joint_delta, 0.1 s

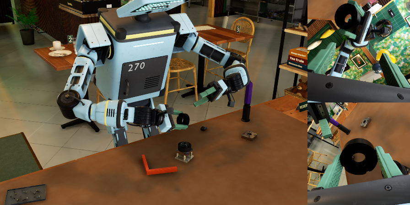R joints 70 41 -67 96 123 -44 -33, 480 -36 197, 0 94 -34, 81 -20 -55, 59. L joints 71 46 -62 101 134 -45 58, 474 60 270, 0 -98 -20, 64 -16 75, 80. Torso joints 466. Camera 1559 -826 870, -78 47 -40, 52 86 -1

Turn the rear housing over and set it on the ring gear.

R610496390523376503624490 L587555436540406469600500 T499
